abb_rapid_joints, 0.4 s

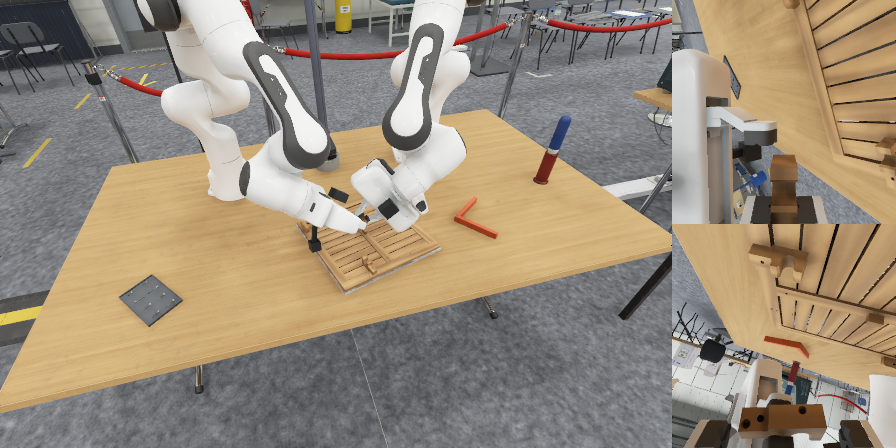R joints 11 18 14 129 85 44 -158, 530 -41 922, 0 81 -59, -93 -21 -30, 68. L joints 16 21 16 125 87 39 -54, 528 -11 922, 1 -81 -59, 14 58 -80, 14. Camera 1155 -205 1467, -74 14 -65, 23 97 -5
T_ROB_R: MoveAbsJ [11.4,17.6,14.1,129.5,85.0,44.0,-158.4], vmax, fine, tool0;
T_ROB_R: g_MoveTo 67.8;
T_ROB_L: MoveAbsJ [15.7,20.6,16.0,125.4,87.4,39.2,-53.5], vmax, fine, tool0;
T_ROB_L: g_MoveTo 13.7;

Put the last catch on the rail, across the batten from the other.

T_ROB_R: MoveAbsJ [8.4,13.3,10.1,133.5,73.9,45.5,-156.0], vmax, fine, tool0;
T_ROB_R: g_MoveTo 27.8;
T_ROB_L: MoveAbsJ [17.7,20.4,14.0,125.6,77.6,36.0,-41.2], vmax, fine, tool0;
T_ROB_L: g_MoveTo 0.0;
